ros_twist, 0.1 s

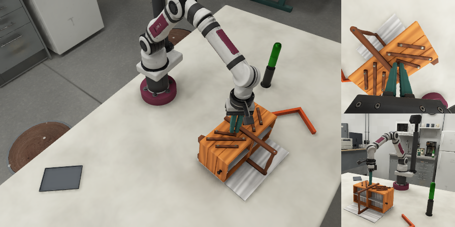R 442 -89 174, 0 0 -100, -77 -63 0, 6. Camera 645 -603 921, -44 45 -78, 77 64 -6

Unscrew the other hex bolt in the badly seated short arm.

twist: {linear: {x: 0.000, y: 0.000, z: 0.000}, angular: {x: 0.00, y: 0.00, z: 0.00}}
gripper: {position: 0.003}
